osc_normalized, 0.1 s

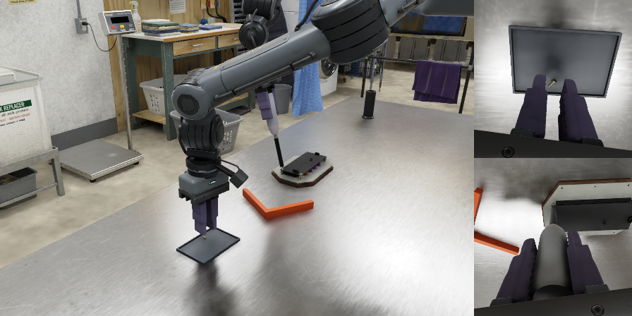R 417 34 185, -24 12 -96, -32 -95 -3, 31. L 522 383 40, -1 1 -100, 62 79 0, 18. Base. Camera 349 1130 513, 13 -91 -39, -99 -14 0

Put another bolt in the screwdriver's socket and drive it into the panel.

[-0.021, 0.012, 0.005, -0.025, -0.038, -0.006, 1.00, 0.000, 0.000, 0.000, 0.000, 0.000, 0.000, 0.63, 0.000, 0.000, 0.000]
